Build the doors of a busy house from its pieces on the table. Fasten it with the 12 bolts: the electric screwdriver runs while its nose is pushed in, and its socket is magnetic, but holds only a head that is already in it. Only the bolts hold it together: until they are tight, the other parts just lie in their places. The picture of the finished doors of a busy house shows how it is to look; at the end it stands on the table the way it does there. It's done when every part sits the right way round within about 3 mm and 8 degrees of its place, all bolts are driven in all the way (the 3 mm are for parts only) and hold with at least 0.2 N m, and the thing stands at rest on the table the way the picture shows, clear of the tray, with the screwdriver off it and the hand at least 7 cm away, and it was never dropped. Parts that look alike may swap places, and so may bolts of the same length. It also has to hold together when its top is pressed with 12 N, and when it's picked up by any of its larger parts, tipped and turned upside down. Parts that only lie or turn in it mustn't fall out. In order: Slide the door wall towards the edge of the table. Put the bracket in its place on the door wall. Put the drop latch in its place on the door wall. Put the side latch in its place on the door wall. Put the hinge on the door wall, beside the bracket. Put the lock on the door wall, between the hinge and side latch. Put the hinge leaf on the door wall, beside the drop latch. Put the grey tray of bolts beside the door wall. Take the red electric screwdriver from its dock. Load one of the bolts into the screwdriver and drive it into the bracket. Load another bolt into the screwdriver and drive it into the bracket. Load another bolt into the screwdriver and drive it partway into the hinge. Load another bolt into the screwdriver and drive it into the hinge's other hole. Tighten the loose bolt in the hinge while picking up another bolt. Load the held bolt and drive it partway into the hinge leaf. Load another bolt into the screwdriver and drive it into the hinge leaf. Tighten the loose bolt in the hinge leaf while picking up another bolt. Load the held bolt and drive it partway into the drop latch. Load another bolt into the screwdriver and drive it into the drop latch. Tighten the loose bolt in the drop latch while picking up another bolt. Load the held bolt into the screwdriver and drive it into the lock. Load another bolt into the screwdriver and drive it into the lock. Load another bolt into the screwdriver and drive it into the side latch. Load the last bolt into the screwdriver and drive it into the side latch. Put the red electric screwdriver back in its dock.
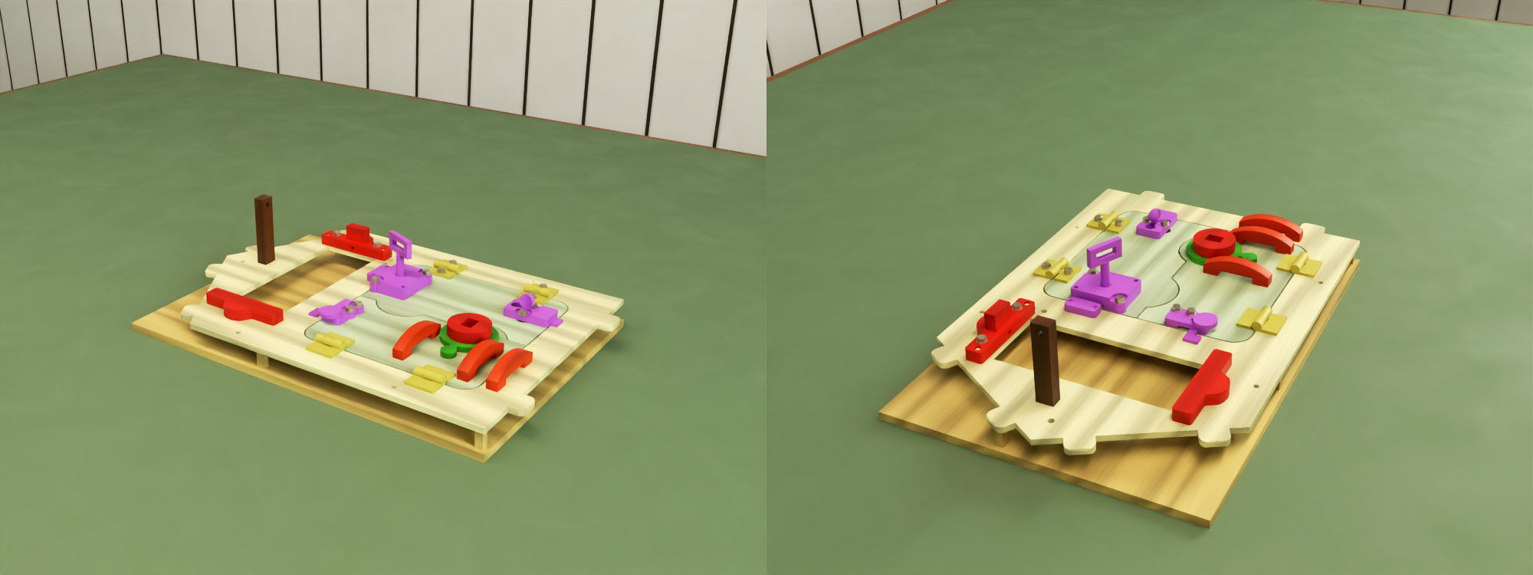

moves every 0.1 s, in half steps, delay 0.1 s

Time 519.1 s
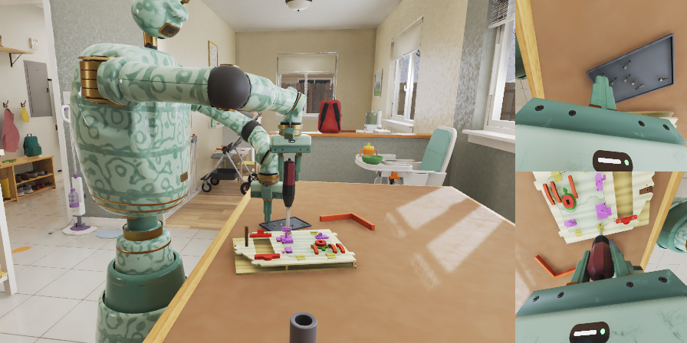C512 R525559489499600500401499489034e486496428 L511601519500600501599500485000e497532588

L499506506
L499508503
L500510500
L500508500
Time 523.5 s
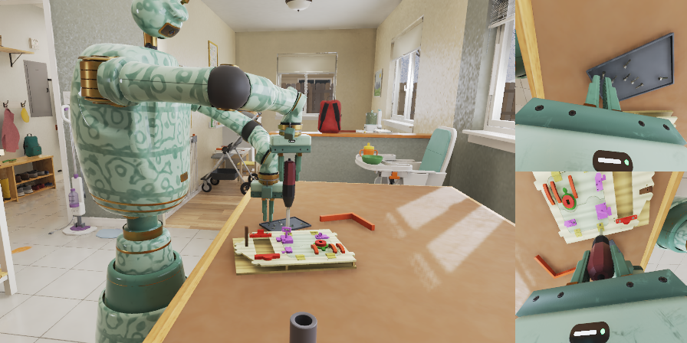C512 R525559489499600500401499489034e486496428 L510601518500600500599500485008e497532588

hold
hold
hold
hold
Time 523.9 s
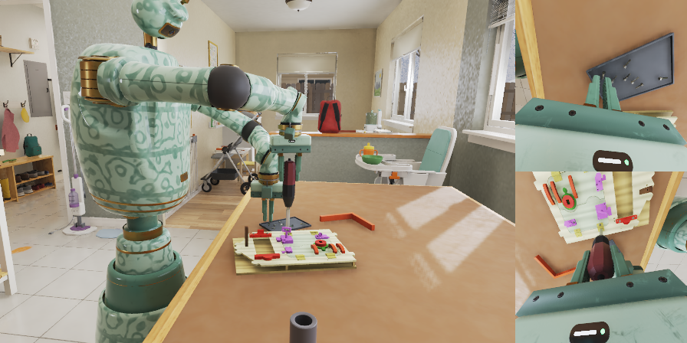C512 R525559489499600500401499489034e486496428 L510601518500600500599500485008e497532588

hold
hold
hold
hold
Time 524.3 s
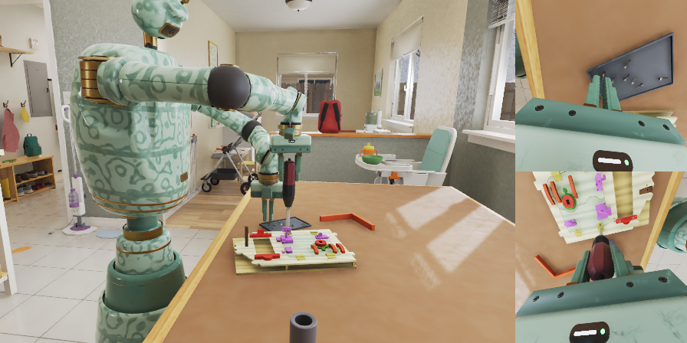C512 R525559489499600500401499489034e486496428 L510601518500600500599500485008e497532588

hold
hold
hold
hold
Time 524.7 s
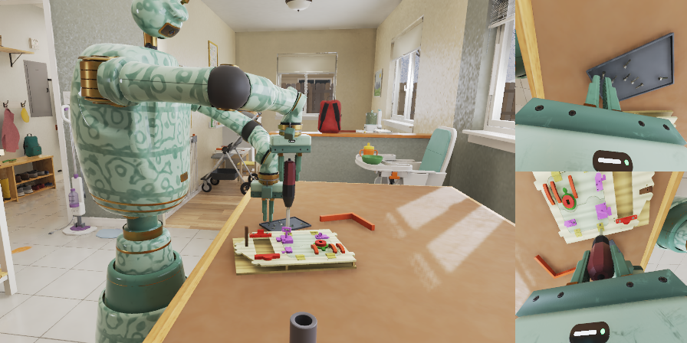C512 R525559489499600500401499489034e486496428 L510601518500600500599500485008e497532588

hold
hold
hold
L501502497500496500500
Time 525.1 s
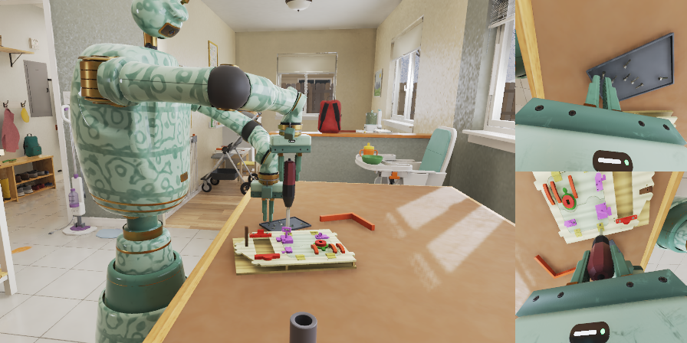C512 R525559489499600500401499489034e486496428 L510601518500600500599500485008e497532588

L502502496
L502504496500494500500
L502502496
hold
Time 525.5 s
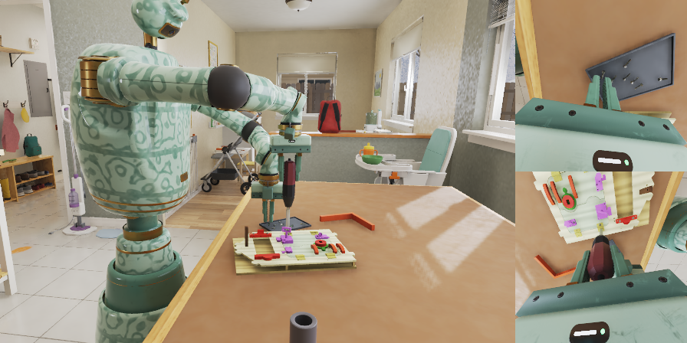C512 R525559489499600500401499489034e486496428 L511601518500600500599500489008e497532588

hold
hold
hold
hold
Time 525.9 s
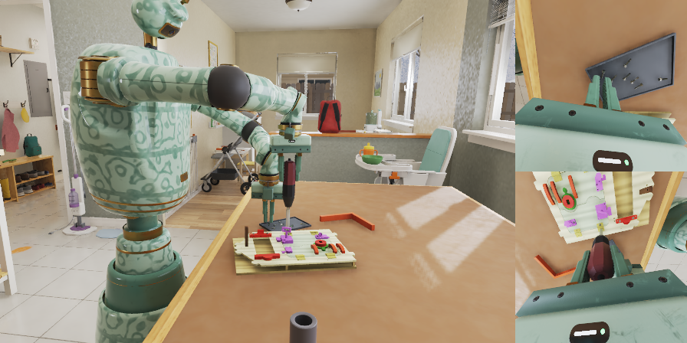C512 R525559489499600500401499489034e486496428 L511601518500600500599500489008e497532587

hold
hold
hold
hold
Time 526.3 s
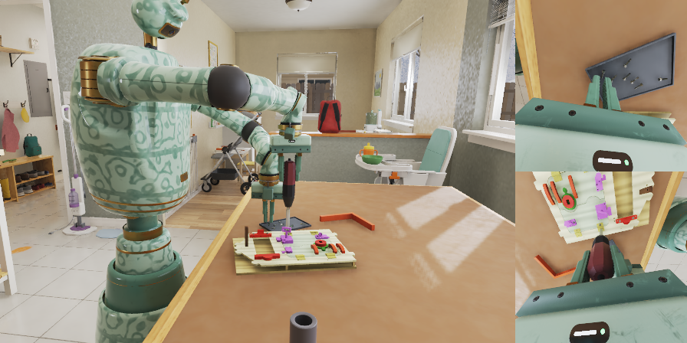C512 R525559489499600500401499489034e486496428 L511601518500600500599500489008e497532587

hold
hold
hold
hold
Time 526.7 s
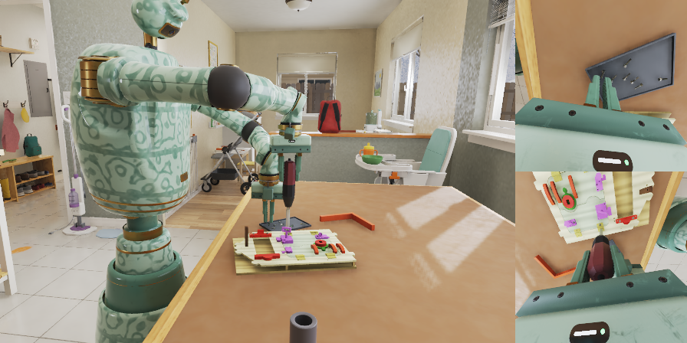C512 R525559489499600500401499489034e486496428 L511601518500600500599500489008e497532587

hold
hold
hold
hold
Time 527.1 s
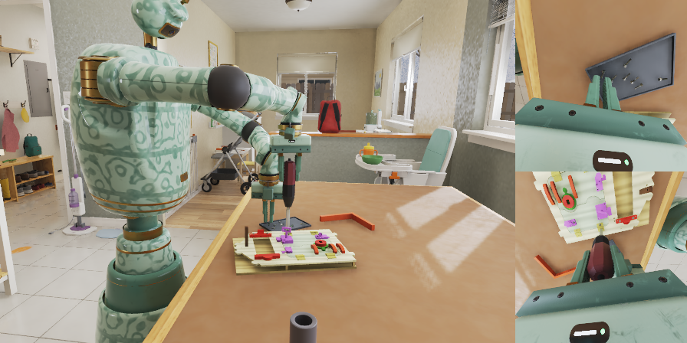C512 R525559489499600500401499489034e486496428 L511601518500600500599500489008e497532587

hold
hold
hold
hold
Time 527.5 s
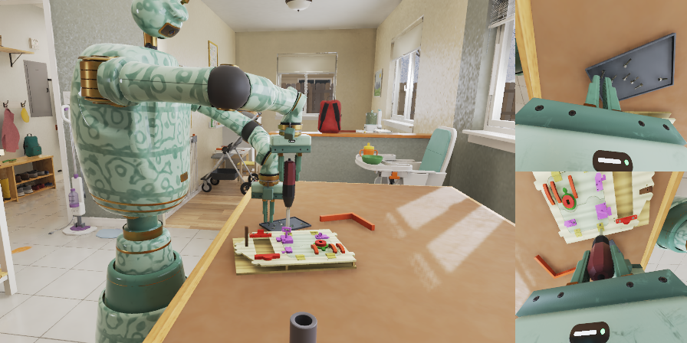C512 R525559489499600500401499489034e486496428 L511601518500600500599500489008e497532587

hold
hold
hold
hold
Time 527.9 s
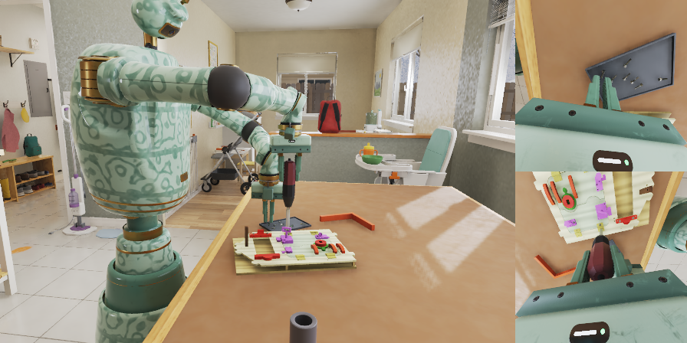C512 R525559489499600500401499489034e486496428 L511601518500600500599500489008e497532587

hold
hold
hold
hold
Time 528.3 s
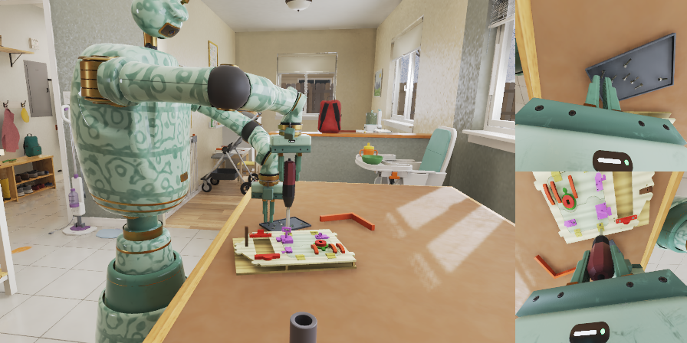C512 R525559489499600500401499489034e486496428 L511601518500600500599500489008e497532587

hold
hold
hold
hold
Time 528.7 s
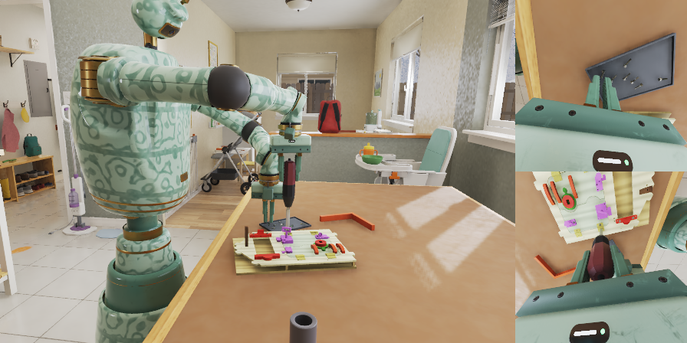C512 R525559489499600500401499489034e486496428 L511601518500600500599500489008e497532587

hold
hold
L501500502500500500492
L502500503500502500500
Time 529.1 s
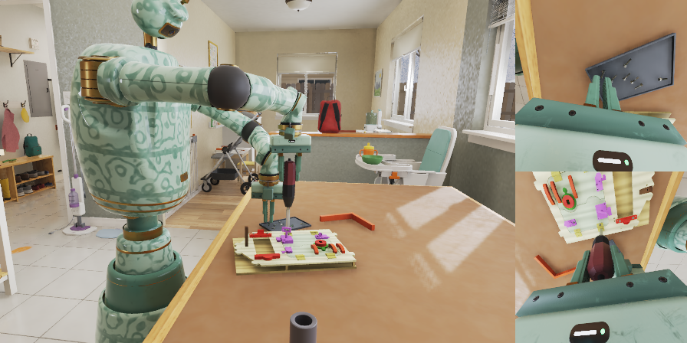C512 R525559489499600500401499489034e486496428 L511601518500600500599500489008e497532587

L503502508500504500500
L501502509500506500500
L501500512500506500500
L501500509500506500500
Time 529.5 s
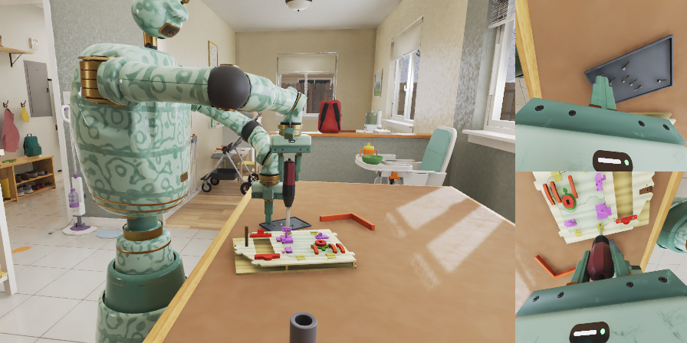C512 R525559489499600500401499489034e486496428 L511602519500600500599500485000e497532589

L502502506500506500500
L501506504
L499508503
L500508500
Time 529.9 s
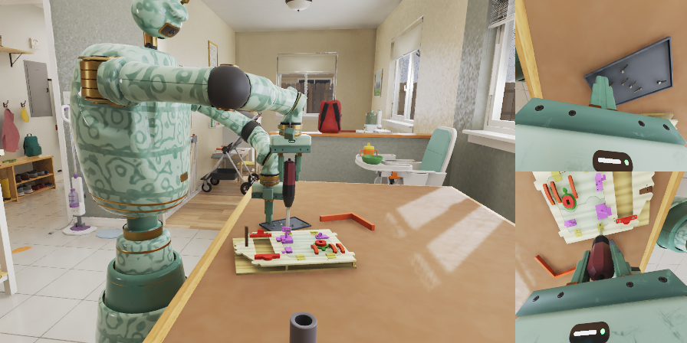C512 R525559489499600500401499489034e486496428 L511603521500600500598500483000e496533590

L502508499
L500508500
L500500500
hold
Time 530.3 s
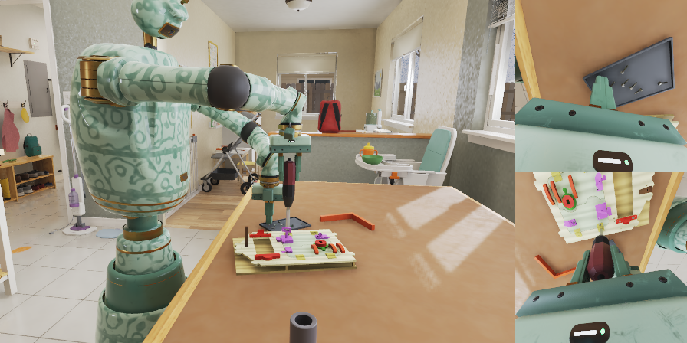C512 R525559489499600500401499489034e486496428 L512603520500600500598500483000e496533590

hold
hold
hold
hold
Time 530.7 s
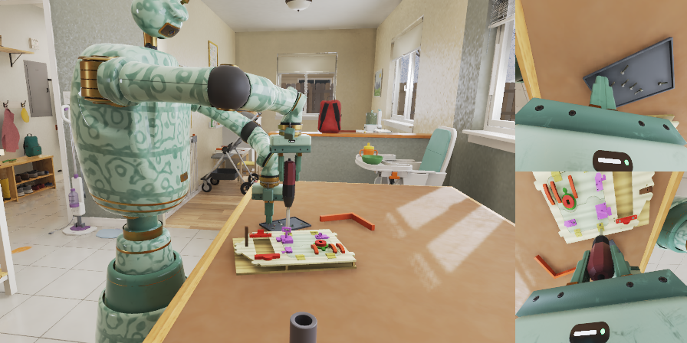C512 R525559489499600500401499489034e486496428 L512603520500600500598500483000e496533590

hold
hold
L500502500
L499502503
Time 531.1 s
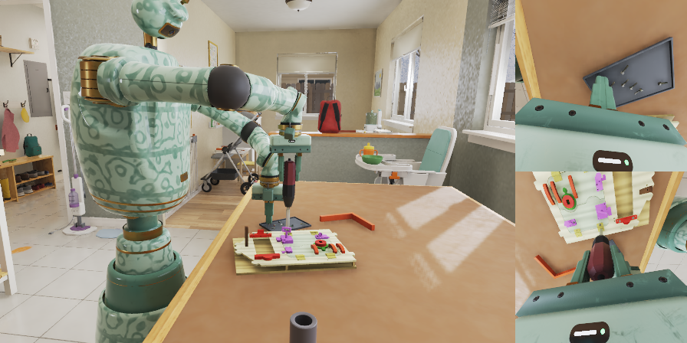C512 R525559489499600500401499489034e486496428 L512603520500600500598500483000e496533590

hold
L499502506
L500502507
L501502509
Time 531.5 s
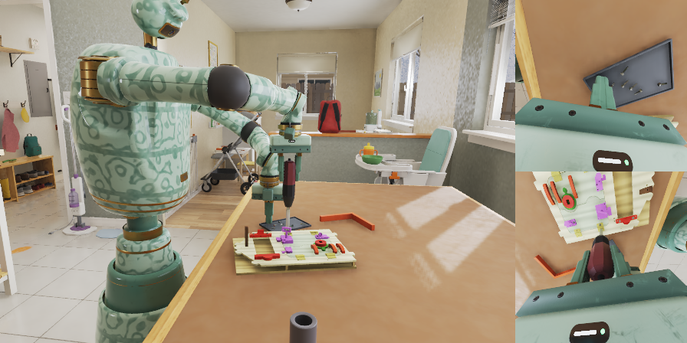C512 R525559489499600500401499489034e486496428 L512603521500600500598500483000e496533590

L503502508
L501502504
hold
L498498501
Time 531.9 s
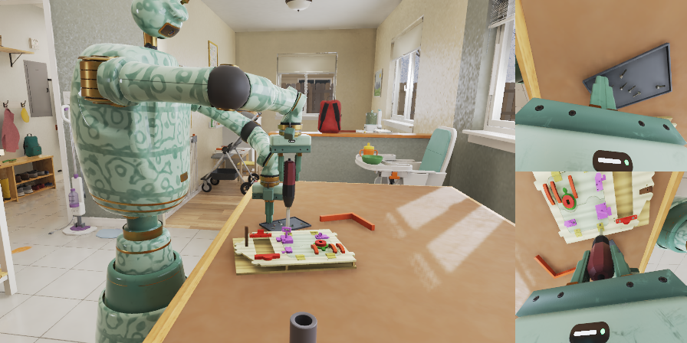C512 R525559489499600500401499489034e486496428 L512603522500600500599500483000e496533591

L499492498500500500514
L496488483500500500509
L494488470
L496492476
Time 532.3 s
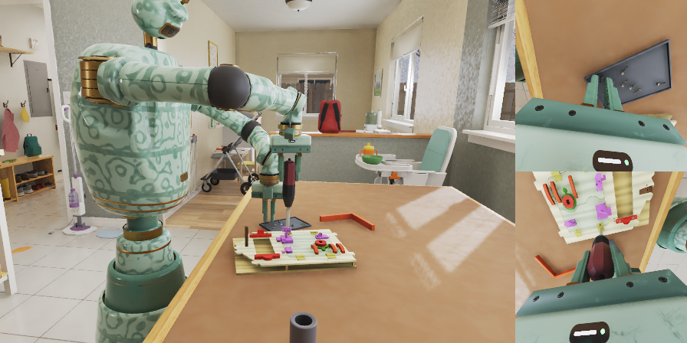C512 R525559489499600500401499489034e486496428 L511602520500600500599500483008e496532591

hold
L500500500
hold
hold
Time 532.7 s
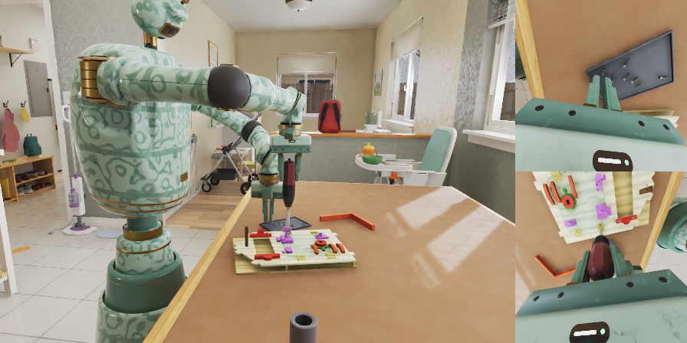C512 R525559489499600500401499489034e486496428 L511601518500600500599500483008e497532588

hold
hold
hold
hold
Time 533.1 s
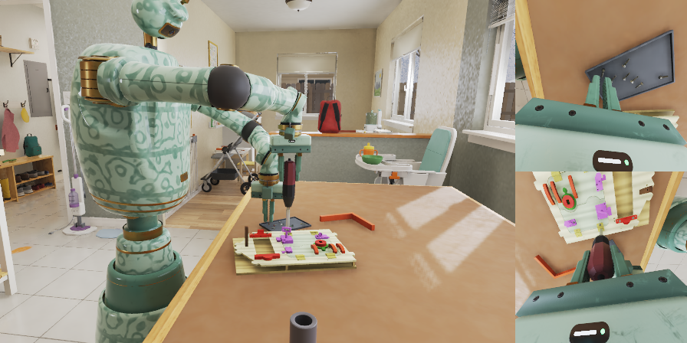C512 R525559489499600500401499489034e486496428 L511601518500600500599500483008e497532588

hold
hold
hold
hold
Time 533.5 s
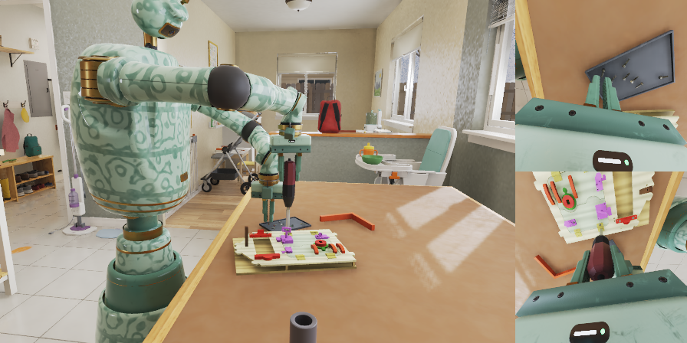C512 R525559489499600500401499489034e486496428 L511601518500600500599500483008e497532588

hold
hold
hold
hold
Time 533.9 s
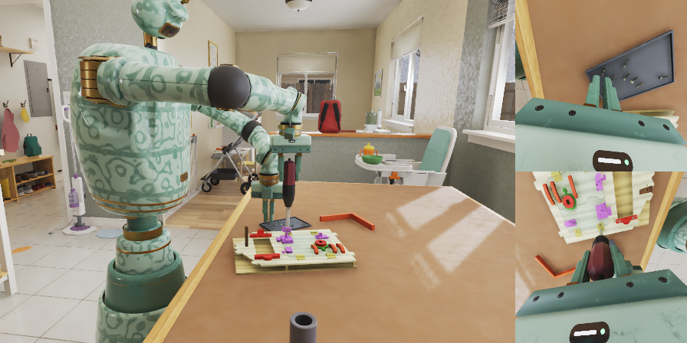C512 R525559489499600500401499489034e486496428 L511601518500600500599500483008e497532588

hold
hold
hold
hold
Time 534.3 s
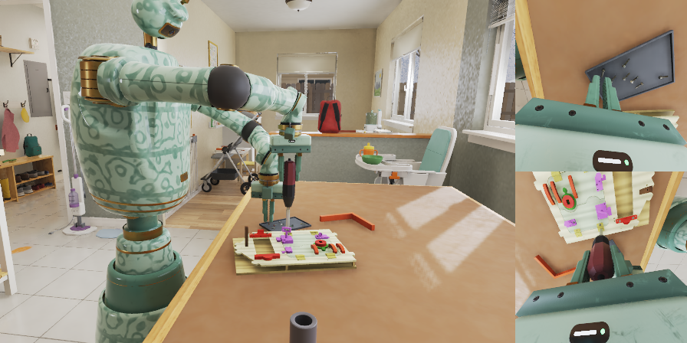C512 R525559489499600500401499489034e486496428 L511601518500600500599500483008e497532588

hold
hold
hold
hold
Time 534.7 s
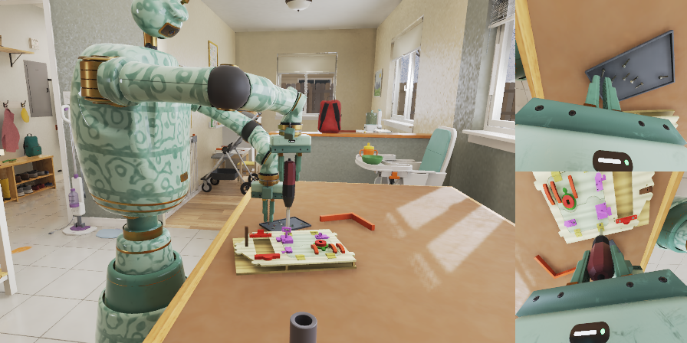C512 R525559489499600500401499489034e486496428 L511601518500600500599500483008e497532588

hold
hold
hold
hold
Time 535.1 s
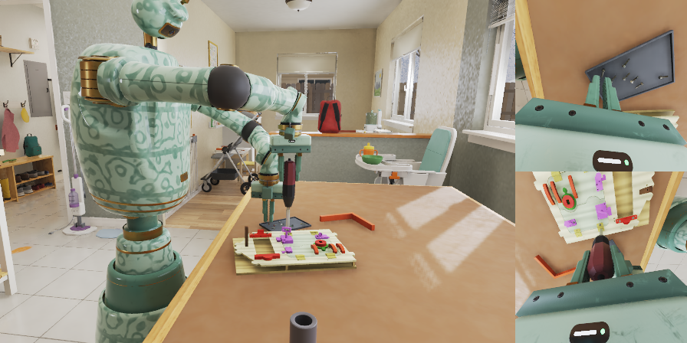C512 R525559489499600500401499489034e486496428 L511601518500600500599500483008e497532588

hold
hold
hold
hold
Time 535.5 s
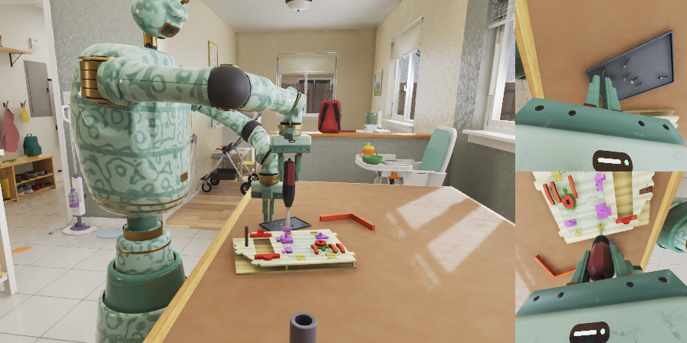C512 R525559489499600500401499489034e486496428 L511601518500600500599500483008e497532588

hold
L500502500
L501506502500502500500
L502508503
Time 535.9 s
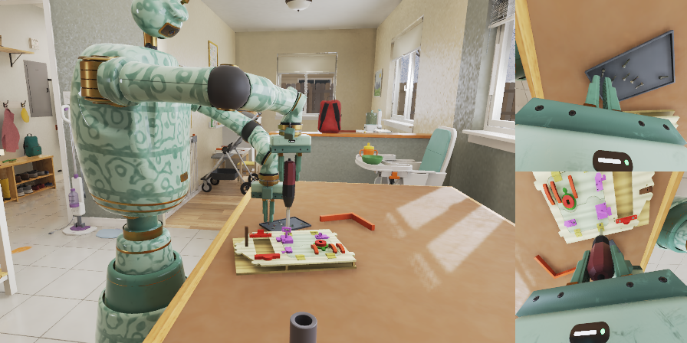C512 R525559489499600500401499489034e486496428 L511601518500600500598500483008e497532588

L502510503500502500500
L502510503
L501510502
L500508500
